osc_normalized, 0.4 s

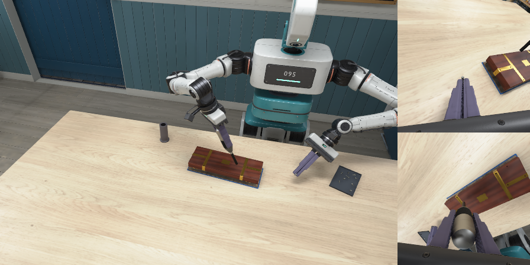R 464 -217 207, -10 38 -92, -78 -60 -16, 37. L 425 83 63, 52 -56 -65, -38 -83 41, 2. Base. Camera 1331 -130 938, -76 -17 -62, -22 97 0

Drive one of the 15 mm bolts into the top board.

[0.020, 0.211, 0.030, -0.037, 0.002, 0.047, 1.00, 0.016, -0.141, -0.032, 0.044, -0.232, -0.093, 1.00, 0.000, 0.000, 0.000]
